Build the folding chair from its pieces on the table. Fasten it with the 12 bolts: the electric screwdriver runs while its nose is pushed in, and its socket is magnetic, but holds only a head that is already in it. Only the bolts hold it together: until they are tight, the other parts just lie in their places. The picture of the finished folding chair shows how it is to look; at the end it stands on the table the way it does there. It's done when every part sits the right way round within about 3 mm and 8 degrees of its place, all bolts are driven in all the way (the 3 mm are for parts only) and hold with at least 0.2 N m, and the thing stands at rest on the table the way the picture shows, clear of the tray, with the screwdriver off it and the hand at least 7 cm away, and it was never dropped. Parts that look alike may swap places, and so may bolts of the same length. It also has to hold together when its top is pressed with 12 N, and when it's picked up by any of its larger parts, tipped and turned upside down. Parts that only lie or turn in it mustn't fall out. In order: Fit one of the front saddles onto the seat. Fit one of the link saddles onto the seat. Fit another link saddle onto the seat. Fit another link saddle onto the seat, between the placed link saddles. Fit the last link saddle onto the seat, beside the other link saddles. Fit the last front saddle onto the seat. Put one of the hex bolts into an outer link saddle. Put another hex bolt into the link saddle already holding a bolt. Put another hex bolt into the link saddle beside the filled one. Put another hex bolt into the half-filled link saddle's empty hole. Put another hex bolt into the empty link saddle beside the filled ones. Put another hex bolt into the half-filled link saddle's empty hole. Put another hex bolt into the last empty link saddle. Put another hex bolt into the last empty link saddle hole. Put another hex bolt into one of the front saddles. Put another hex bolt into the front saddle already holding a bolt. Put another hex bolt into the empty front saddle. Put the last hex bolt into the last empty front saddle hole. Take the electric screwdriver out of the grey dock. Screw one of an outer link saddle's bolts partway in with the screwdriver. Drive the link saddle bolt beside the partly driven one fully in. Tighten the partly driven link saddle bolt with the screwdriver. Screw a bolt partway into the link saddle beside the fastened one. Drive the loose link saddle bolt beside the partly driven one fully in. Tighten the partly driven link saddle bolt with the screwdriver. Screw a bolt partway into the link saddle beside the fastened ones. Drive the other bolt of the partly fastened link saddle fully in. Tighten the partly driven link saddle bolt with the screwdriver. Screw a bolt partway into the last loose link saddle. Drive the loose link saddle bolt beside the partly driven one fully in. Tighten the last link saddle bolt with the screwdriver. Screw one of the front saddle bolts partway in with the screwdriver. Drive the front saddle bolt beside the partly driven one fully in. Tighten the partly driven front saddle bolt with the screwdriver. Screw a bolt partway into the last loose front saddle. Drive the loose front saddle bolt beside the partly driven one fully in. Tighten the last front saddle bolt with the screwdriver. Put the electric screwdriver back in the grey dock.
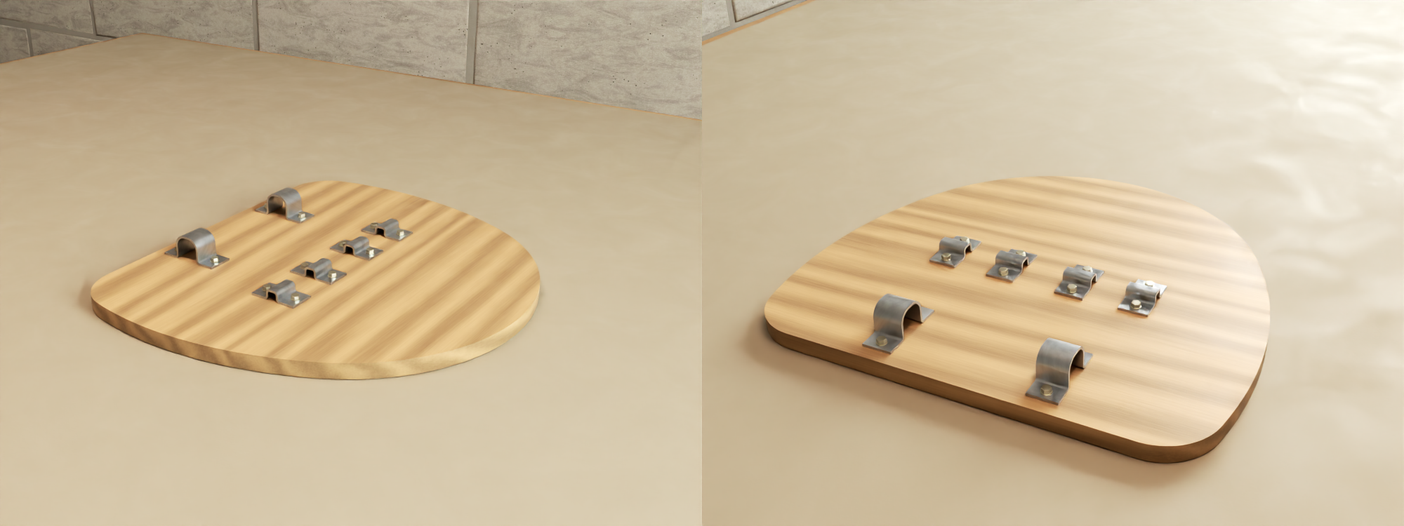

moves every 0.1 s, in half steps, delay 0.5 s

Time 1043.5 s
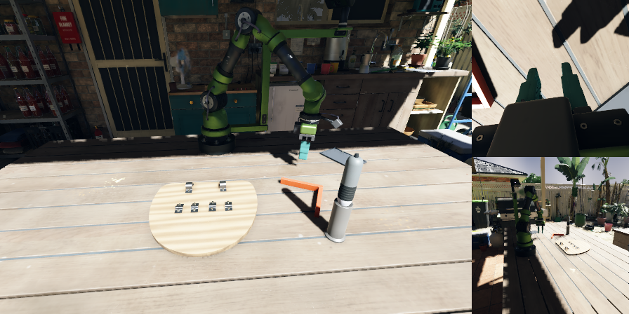C527 R565593429497600500522500598030e513485455

R594500554500456497500e553556480
R590500550500458497500e551560481
R576508540501464498500e547562486
R559518530501472498500e539556489
R534526519501484498500
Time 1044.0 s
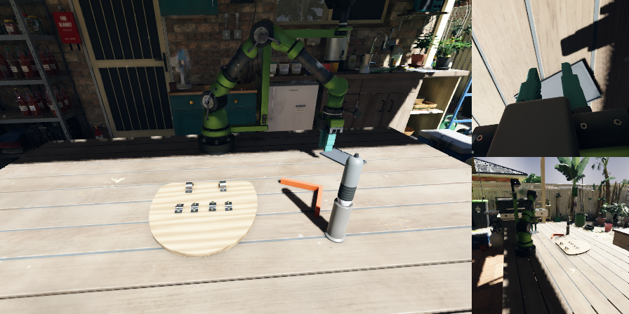C527 R593593445499600500476500597030e525495450

R515530508500492497500e514528491
R504524501
R500516500e501512487
hold
hold
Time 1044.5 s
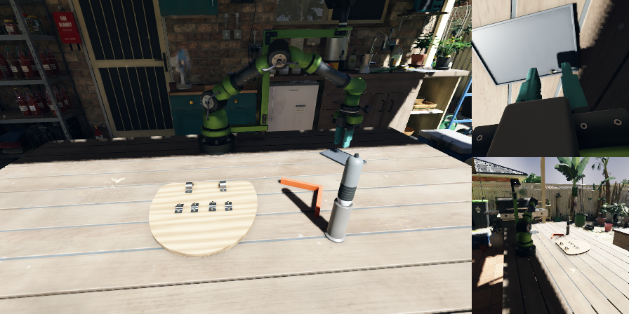C527 R608596454499600500452500588030e536510447

hold
hold
hold
hold
hold
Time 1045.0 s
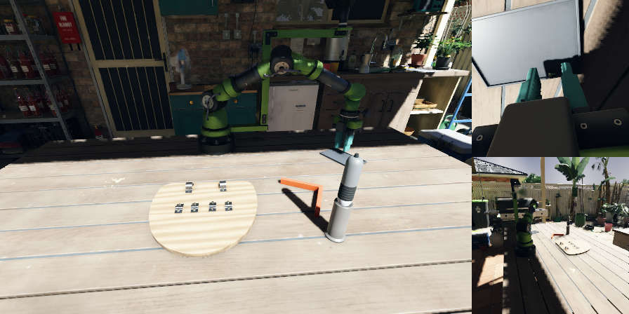C527 R609599454500600500452500588030e537513444

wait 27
R500502500500500500493
hold
R500502500
R499504502500500500493
R499506502
R497508500
R497510500
R498512499
R500512500
R500510500500498500500
